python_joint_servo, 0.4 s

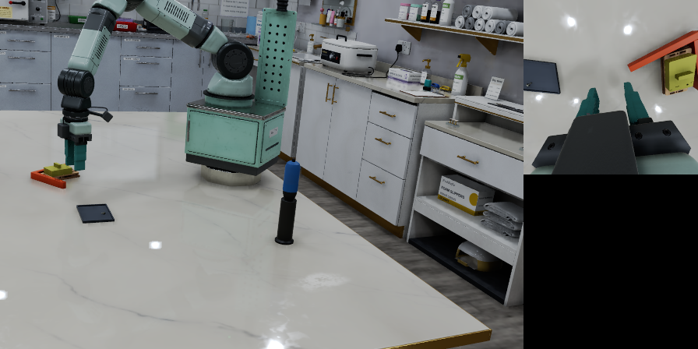R joints 55 56 30 101 -46 36 30, 415 -297 85, 0 0 -100, -45 -89 0, 44. Camera 1778 732 598, -90 -32 -29, -36 93 10
arm.servo_j([0.951, 0.982, 0.527, 1.762, -0.802, 0.621, 0.530])
arm.gripper.move(0.044)

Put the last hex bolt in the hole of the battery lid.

arm.servo_j([0.913, 1.037, 0.632, 1.745, -0.926, 0.686, 0.155])
